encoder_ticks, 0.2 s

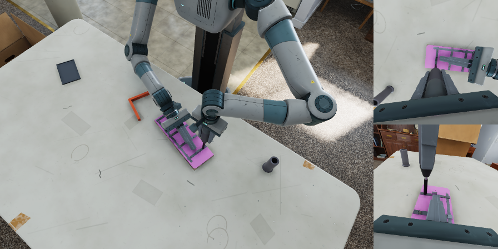R joints 30 3 -64 90 -139 40 -15, 510 288 32, 23 85 -48, 97 -26 1, 0. L joints 60 60 -68 123 -104 94 -121, 480 326 137, -1 0 -100, 0 -100 0, 37. Torso joints 737. Base. Camera 890 502 1056, -39 -26 -88, -60 80 3
2386,2080,1322,3067,463,2501,1883,0,2729,2736,1274,3449,860,3121,674,37,737,0,0,2048

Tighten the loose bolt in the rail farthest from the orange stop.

2387,2078,1319,3059,462,2508,1883,0,2726,2736,1273,3448,857,3118,673,0,736,0,0,2048
